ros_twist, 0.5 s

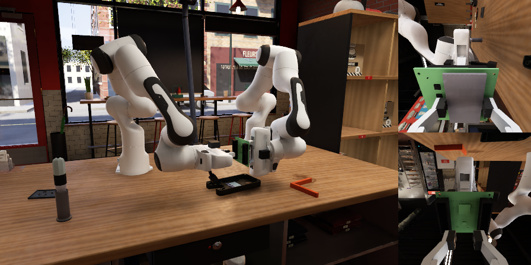R 520 -62 180, 0 100 1, -100 0 -1, 24. L 520 9 172, 0 -100 0, 1 0 -100, 48. Camera 1410 -541 451, -91 36 -18, 37 93 0

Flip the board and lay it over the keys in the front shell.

right_twist: {linear: {x: 0.002, y: 0.009, z: 0.000}, angular: {x: 0.00, y: 0.00, z: 0.00}}
right_gripper: {position: 0.024}
left_twist: {linear: {x: 0.000, y: -0.003, z: 0.000}, angular: {x: 0.00, y: 0.00, z: 0.00}}
left_gripper: {position: 0.038}
